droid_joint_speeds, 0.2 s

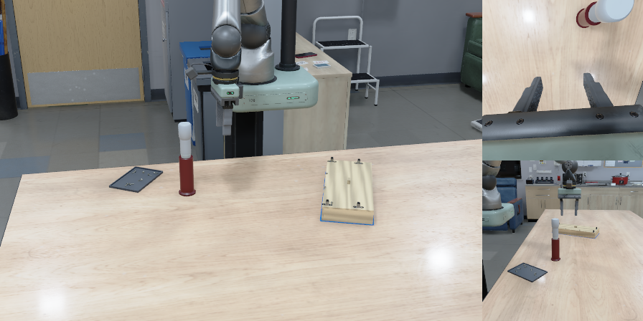R joints 29 32 13 103 -13 45 76, 526 -179 214, 0 -5 -100, -100 -9 1, 60. Torso joints 570. Base. Camera 2040 -420 771, -90 17 -39, 19 98 0

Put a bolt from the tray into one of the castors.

[0.55, -0.17, 0.13, 0.08, 0.14, 0.08, -0.89, 0.46, 0.001, 0.000, 0.000, 0.00]
